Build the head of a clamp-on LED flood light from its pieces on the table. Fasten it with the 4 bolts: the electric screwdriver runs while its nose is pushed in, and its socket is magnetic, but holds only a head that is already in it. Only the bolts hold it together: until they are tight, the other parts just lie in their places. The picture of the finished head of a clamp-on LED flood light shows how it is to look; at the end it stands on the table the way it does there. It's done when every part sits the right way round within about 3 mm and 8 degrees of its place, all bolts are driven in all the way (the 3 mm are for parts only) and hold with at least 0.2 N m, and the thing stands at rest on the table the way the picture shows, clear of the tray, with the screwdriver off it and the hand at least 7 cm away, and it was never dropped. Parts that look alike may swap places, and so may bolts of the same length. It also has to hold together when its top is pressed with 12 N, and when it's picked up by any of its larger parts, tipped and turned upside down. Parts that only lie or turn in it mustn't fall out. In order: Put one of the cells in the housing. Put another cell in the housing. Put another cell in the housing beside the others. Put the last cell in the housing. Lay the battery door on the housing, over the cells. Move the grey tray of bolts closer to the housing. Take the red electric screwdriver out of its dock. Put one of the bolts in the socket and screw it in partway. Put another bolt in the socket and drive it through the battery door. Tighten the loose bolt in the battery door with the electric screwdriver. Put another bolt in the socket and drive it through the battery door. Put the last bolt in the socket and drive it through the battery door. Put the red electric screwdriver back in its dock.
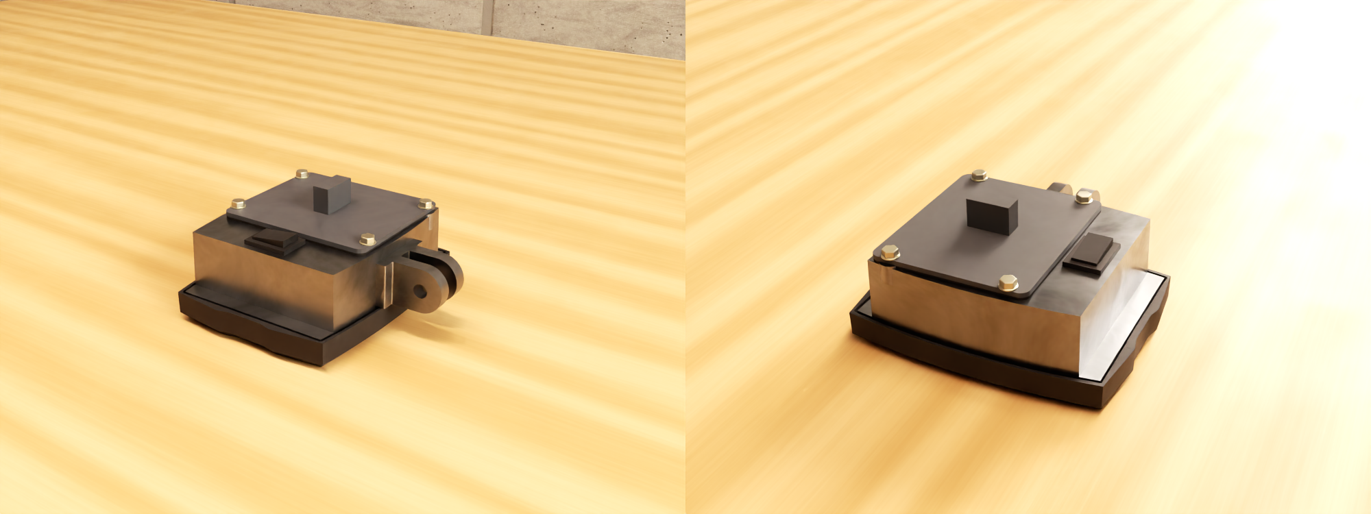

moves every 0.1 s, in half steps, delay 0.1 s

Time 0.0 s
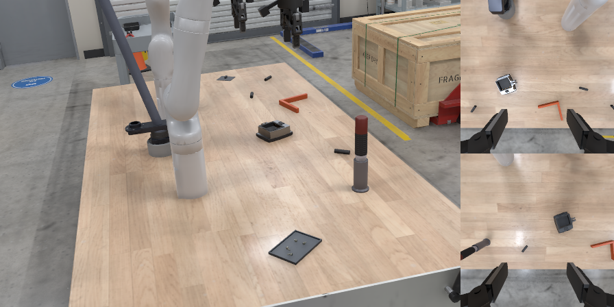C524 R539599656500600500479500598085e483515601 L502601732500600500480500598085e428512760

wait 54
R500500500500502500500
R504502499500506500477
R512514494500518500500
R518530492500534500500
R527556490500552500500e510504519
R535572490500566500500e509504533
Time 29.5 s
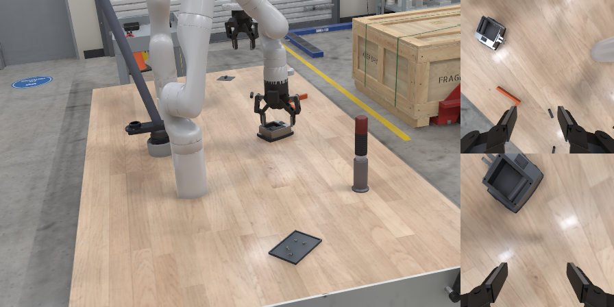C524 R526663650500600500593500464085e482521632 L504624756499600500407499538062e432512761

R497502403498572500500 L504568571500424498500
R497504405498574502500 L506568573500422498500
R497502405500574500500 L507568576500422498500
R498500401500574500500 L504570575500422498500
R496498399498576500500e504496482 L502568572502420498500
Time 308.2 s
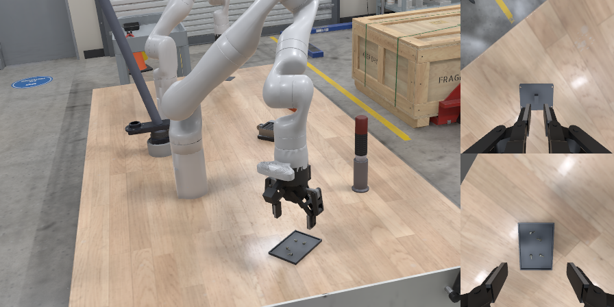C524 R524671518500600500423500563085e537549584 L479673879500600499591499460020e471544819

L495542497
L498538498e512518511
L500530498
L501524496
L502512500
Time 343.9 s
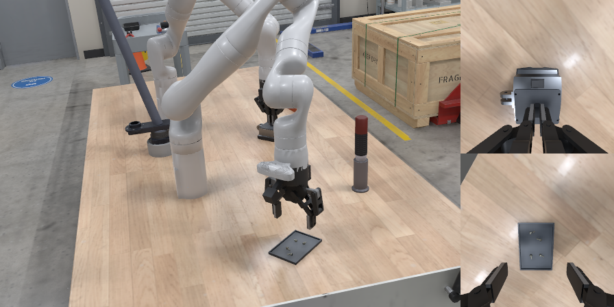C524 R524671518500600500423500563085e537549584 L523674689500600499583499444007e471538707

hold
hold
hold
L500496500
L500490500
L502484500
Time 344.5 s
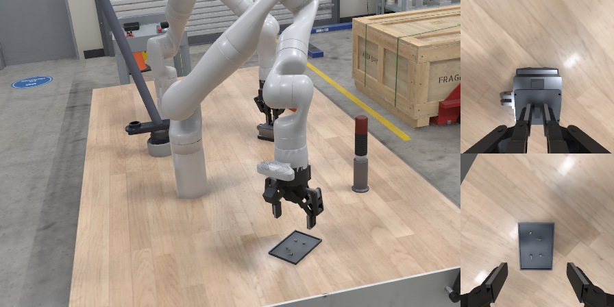C524 R524671518500600500423500563085e537549584 L523674689500600499582500443017e471538707

L502480498
L502486500
L500494500
hold
hold
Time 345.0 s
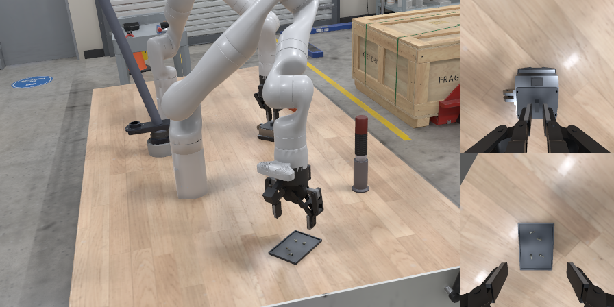C524 R524671518500600500423500563085e537549584 L523670689500600499582499443017e469536709

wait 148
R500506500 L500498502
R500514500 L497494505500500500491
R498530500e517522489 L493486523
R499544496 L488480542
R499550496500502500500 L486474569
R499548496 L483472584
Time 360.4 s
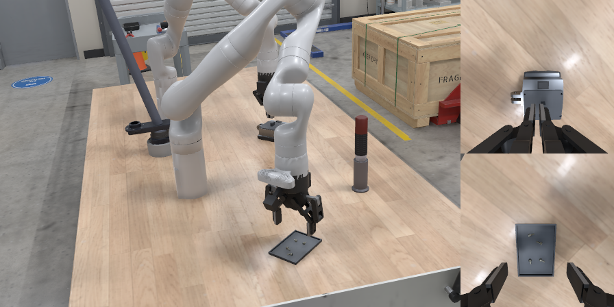C524 R524678517500600500423500563085e541555580 L521667695500600499582499443006e467531714

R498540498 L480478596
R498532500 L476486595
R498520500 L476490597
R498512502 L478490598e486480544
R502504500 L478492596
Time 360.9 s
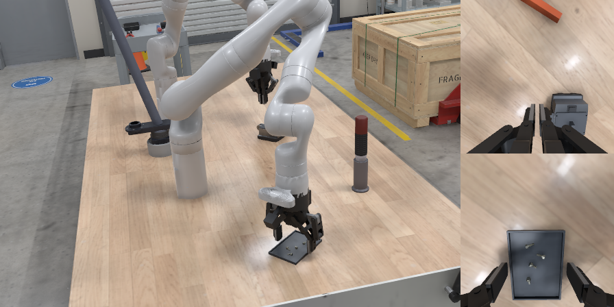C524 R524687517500600500423500564085e543559576 L515662721500600499582499443006e463523729

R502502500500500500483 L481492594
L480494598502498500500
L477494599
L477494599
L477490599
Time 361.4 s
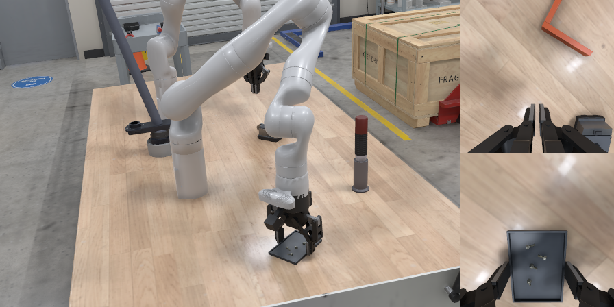C524 R524687517500600500423500564078e543559576 L510661747500600499582499443006e460519742

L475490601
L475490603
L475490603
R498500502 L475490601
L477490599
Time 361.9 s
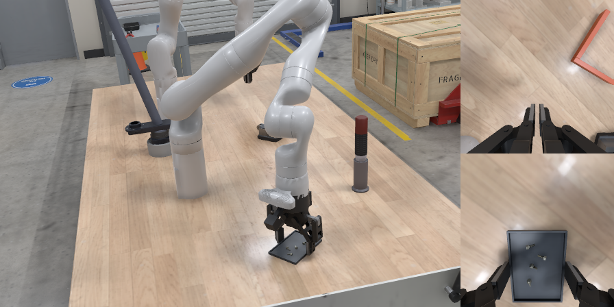C524 R524687517500600500423500564078e543559576 L503658774500600499582499443006e458517754

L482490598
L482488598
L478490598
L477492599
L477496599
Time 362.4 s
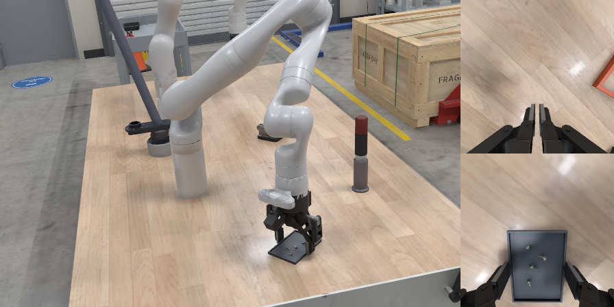C524 R524687517500600500423500564078e543559576 L498655800500600499582499443006e459518765

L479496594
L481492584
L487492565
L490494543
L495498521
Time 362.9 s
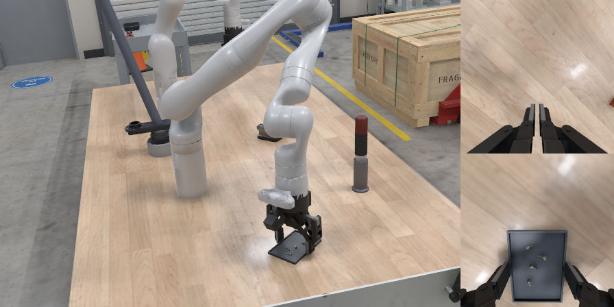C524 R524687517500600500423500564078e543559576 L493653822500600499582499443006e462520774

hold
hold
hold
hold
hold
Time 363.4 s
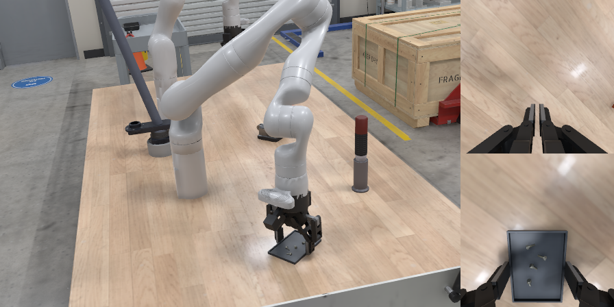C524 R524687517500600500423500564078e543559576 L492653824500600500583499444006e463520774

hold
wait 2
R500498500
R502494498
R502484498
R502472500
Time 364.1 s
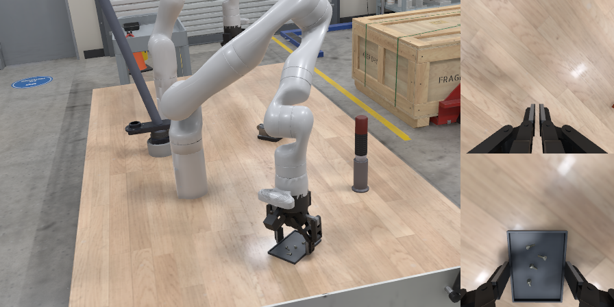C524 R524687517500600500423499564078e543559577 L492653823500600500583499444006e463520774

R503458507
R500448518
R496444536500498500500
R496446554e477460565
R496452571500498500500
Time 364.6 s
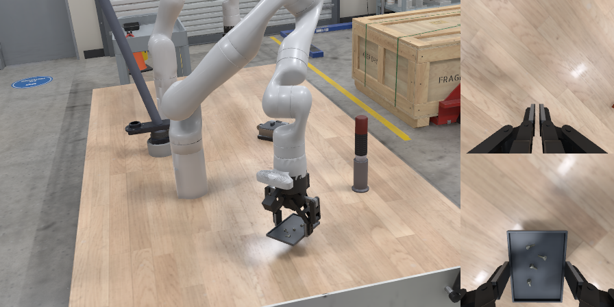C524 R523675524500600500423500563078e538549587 L492653823500600500583499444006e463520774

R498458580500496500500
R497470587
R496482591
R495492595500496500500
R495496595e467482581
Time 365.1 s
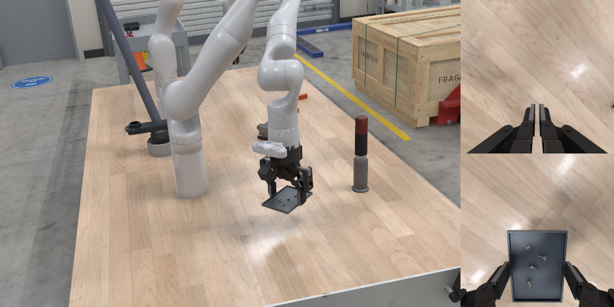C524 R522669548501600500421501561078e528539609 L492653823500600500583499444006e463520774

R493496595502496502500
R495494593
R493494593502496500500
R491494592
R495494595500496500500
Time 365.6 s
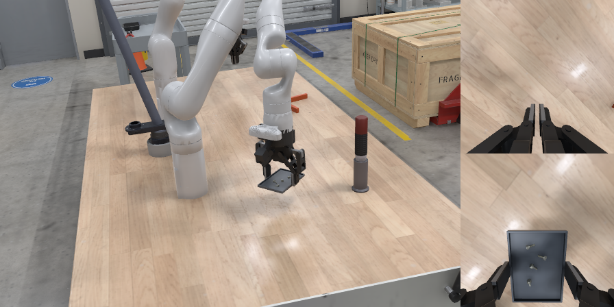C524 R520669570500600500420500559078e519537627 L492653823500600500583500444006e463520774

R499496596
R499498596500496500500
R500496590
R498494590502496500500e432512573
R496492589502496500500
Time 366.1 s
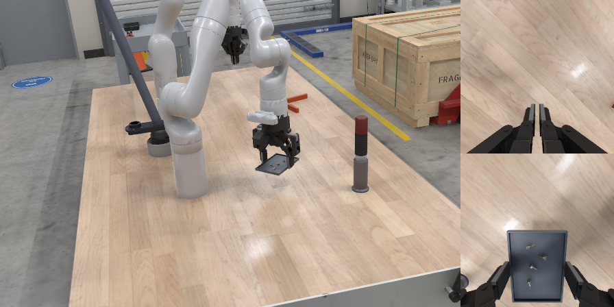C524 R520669595500600499418501557078e500536649 L492653823500600500583500444006e463520774

R492494590502496500500
R486498589
R484500589500496500500
R488498590
R493498593502496500500
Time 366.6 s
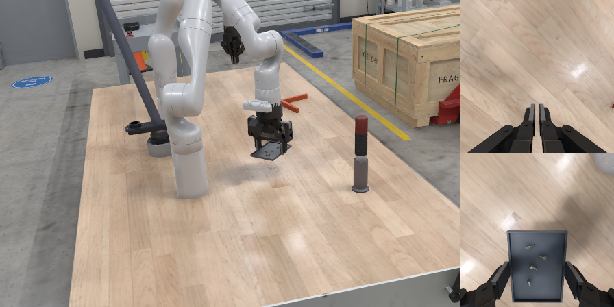C524 R517669622500600499416501555078e474541669 L492653823500600500583500444006e463520774

R495500595502496500500
R490498596502496500500
R488494596502496500500
R491492592
R494494591500496500500
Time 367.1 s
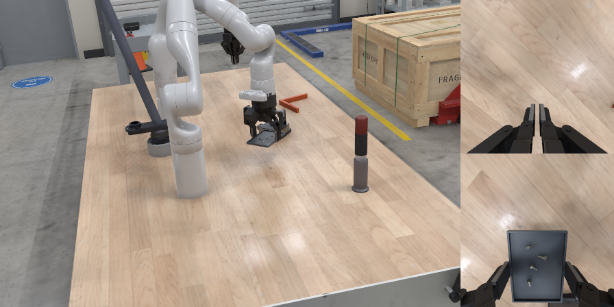C524 R514669647500600499415500553078e454548677 L492653823500600500583500444006e463520774

R493496593e448530521
R495496595502496498500
R493494593502496498500
R494494591502496500500
R492494590502496500500
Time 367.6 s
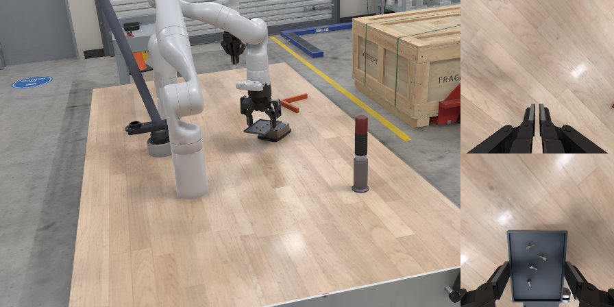C524 R512669672500600499413500550078e442556682 L492653823500600500583500444006e463520774

R492496590502496500500e474530515
R491494592502496500500
R494494589500496500500
R494492591
R493494595502496500500
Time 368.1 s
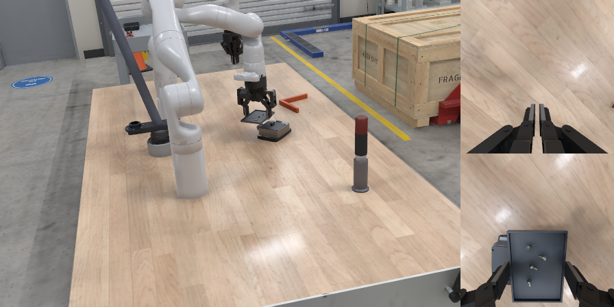C524 R510669696500600499412500548078e437564686 L492653823500600500583500444006e463520774

R492494597
R495496595502496500500e504532519
R495494593502496498500
R495494593
R493496593502498500500
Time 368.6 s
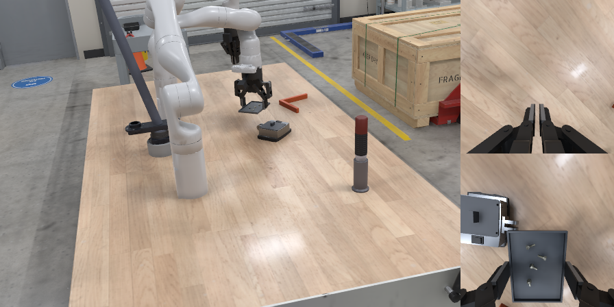C524 R508669722500600499411500545078e438572691 L492653823500600500583500444006e463520774

R490502590502496500500
R490510590
R490520588502496500500e526548522
R494528583
R496532573502498500500
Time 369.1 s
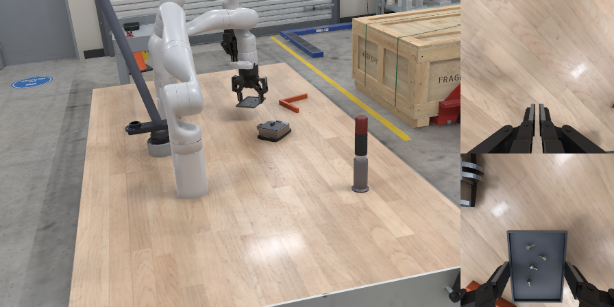C524 R505675745500600498409500542078e446584697 L492653823500600500583500444006e463520774

R497532557504498499500
R497532540
R499528522
R502522511
R500514502
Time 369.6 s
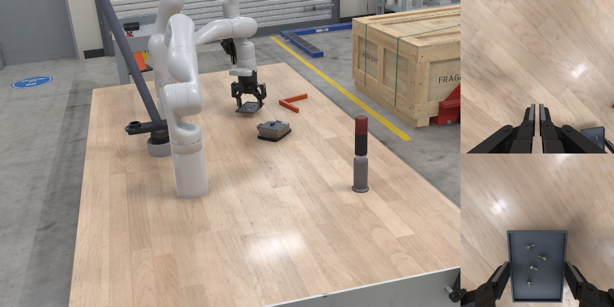C524 R504683755500600500409500542078e450592699 L492653823500600500583499444006e463520774

R498504500
R498502500
R498504500
R498506500
R500502500
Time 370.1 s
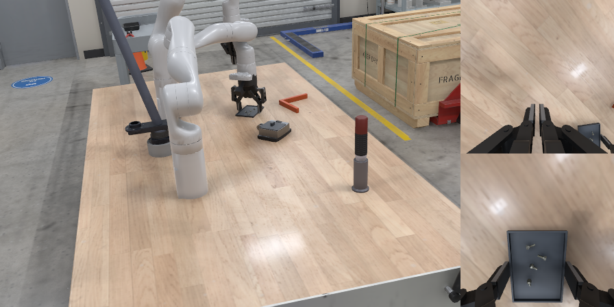C524 R504687755500600500409500542078e450594700 L492653823500600500583499444006e463520774

hold
hold
hold
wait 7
R500500500
R500502500
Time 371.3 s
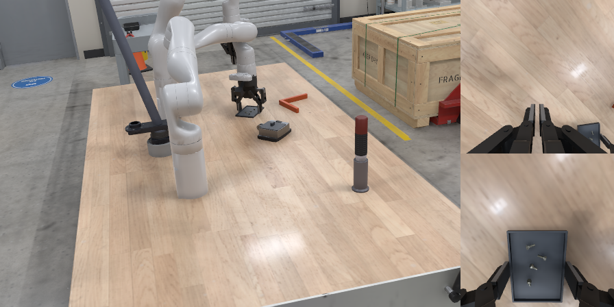C524 R504687755500600500409500542078e450594700 L492653823500600500583499444006e463520774

hold
hold
hold
hold
hold
hold
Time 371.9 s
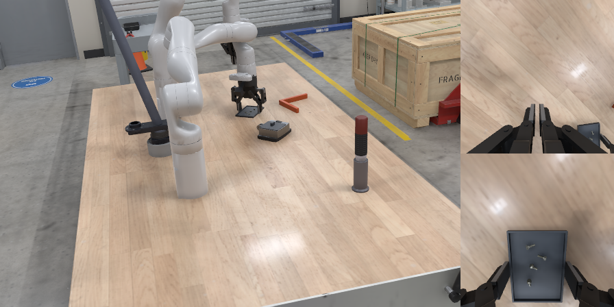C524 R504687755500600500409500542078e450593700 L492653823500600500583499444006e463520774

hold
hold
R500506500500500500514
hold
hold
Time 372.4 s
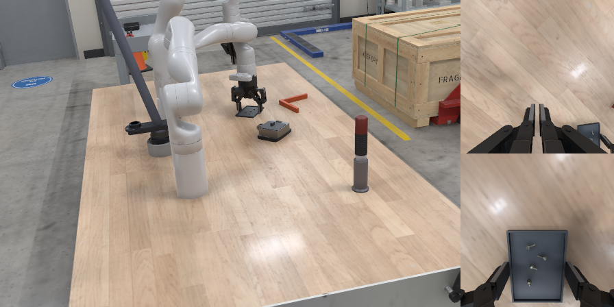C524 R504688755500600500409500542085e450594700 L492653823500600500583499444006e463520774

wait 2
R500496500
R500490500
R498474500
R498458500
R498446502e503478495
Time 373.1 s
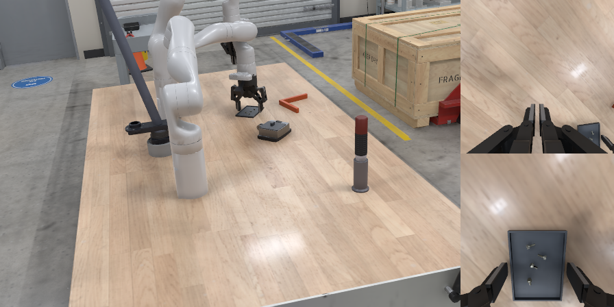C524 R504684754500600500409500542085e450591699 L492653823500600500583499444006e463520774

R498444502
R498454502
R500464502
R502482498
R502494498
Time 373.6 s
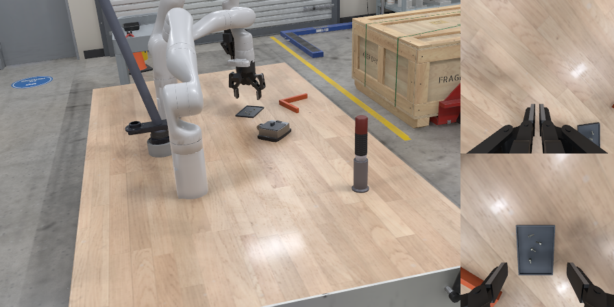C524 R504672755500600500409500541085e450586697 L492653823500600500583499444006e463520774

hold
hold
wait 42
R500500500500500500475
R500498498500498500500 L501500496
R504494493500494500500 L502502490
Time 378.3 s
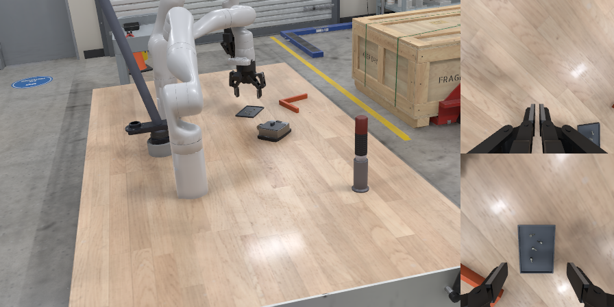C524 R504672755500600500409500541082e450586697 L492653823500600500583499444006e463520774

R510486476500484500500e500472492 L502508474
R518476457500474500500 L502514455
R525468442500466500500e506432475 L503516441
R529464437498462500500e518416465 L503514433
R532462433498460500500e528408457 L502512429
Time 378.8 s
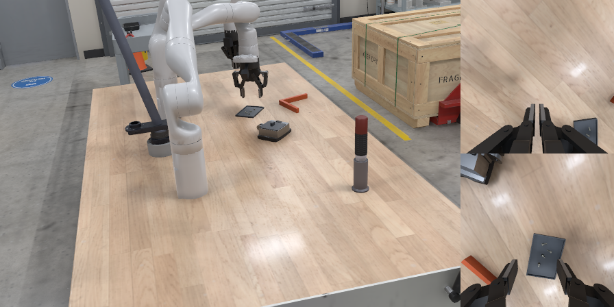C524 R509666743500600500401500517060e451571692 L493657811500600499583499444006e461519769

R532460429498458500500e534406448 L501514422
R535456426500454500500e544404440 L503516416
R540452425500450500500e555404430 L502512410
R540452423498450500500e563408422 L503508406
R536456422498452500500e561418420 L507506407
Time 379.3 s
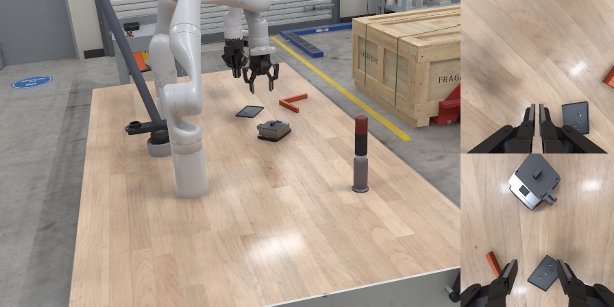C524 R519654723500600500404500473060e464546675 L494660788500600500583500444006e457517760

R531460425500454500500e551430421 L510508410
R531460427500454500500 L509512414
R532456429498454498500 L505514417
R533454427498456500500 L504518419
R529454429498456500500 L506520419e511508459
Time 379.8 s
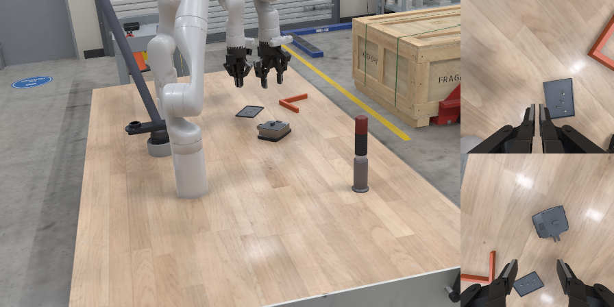C524 R527643704500600500424500435060e473531656 L496663765500600500583500444006e456517751

R531454427500456500500 L505524423
R528456432500456500500 L506522430
R532458431498458500500 L503520431
R529462429498456500500e518474438 L503516443
R533464417500454500500e527472424 L501512459
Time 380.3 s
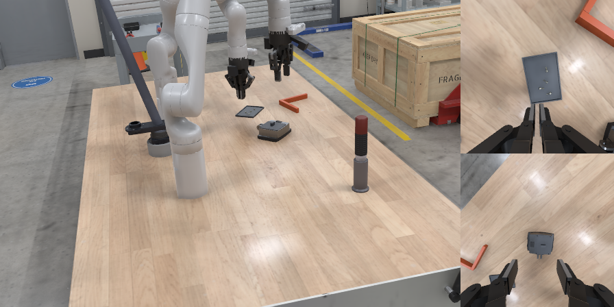C524 R535632687501600500453500412060e476524643 L496669748500600500583500444006e460519742

R534470415500452500500e531476419 L501506478
R528478420500452500500e527480424 L500502490
R523486427500452500500e522486431
R525492428500454500500e520490439
R526498432500456500500e520494447
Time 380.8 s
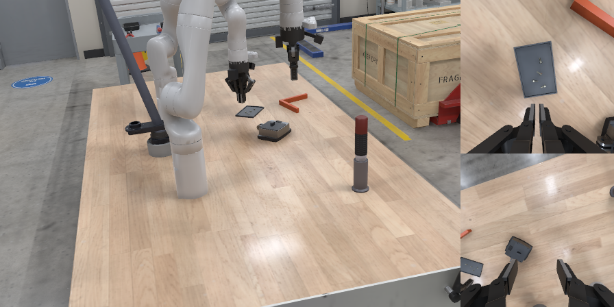C524 R543626666501600500496500400060e483518623 L497670744500600500583500444006e461520738

R525502434498458500500e519496451
R525506434498458500500e519498451
R526506432500458500500e517498451
R528506431500458500500e517500453
R528502432500458500500e517502453
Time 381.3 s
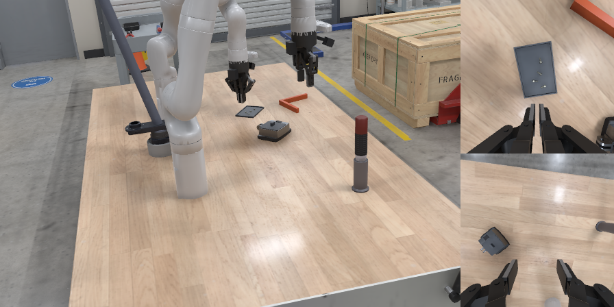C524 R550627646501600500540500408060e489517606 L497670744500600499583500444006e461520739

R528502431500458502500e519502451
R530502431500458502500e520504449
R532500431500458500500e518506447
R530498431500458500500e519508443
R531498429500456500500e518510438
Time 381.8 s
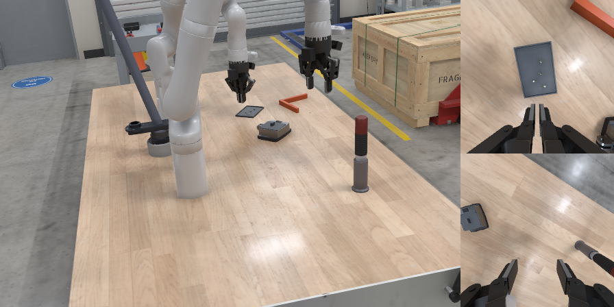C524 R558627628500600500572500431060e493518592 L497670744500600499583500444006e461520739

R529500427500454500500e521514435
R530504423500454502500e523518427
R532504421500452500500e527526418
R535504418500450500500e529534408
R536504414500446502500e531544400
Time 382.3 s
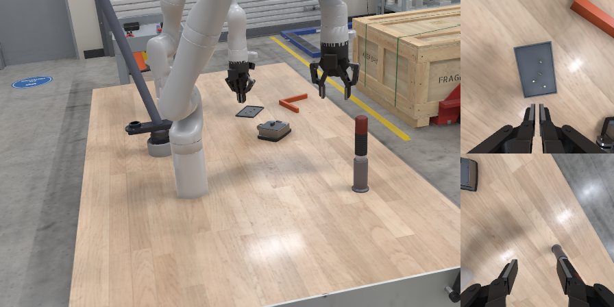C524 R566627607501600500595500470060e499524572 L497670744500600499583500444006e461520739

R537506410500446502500e535556393
R538506412500446500500e535568391
R537502418500450500500e535572399
R528502439500462502500
R520504459498476502500e518532467
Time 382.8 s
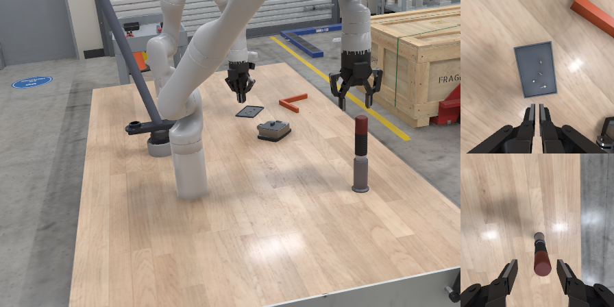C524 R575628585500600501599500515060e507539546 L497670744500600499583500444006e461520739

R510502484498486500500 L500500500
hold
R500500502
hold
hold
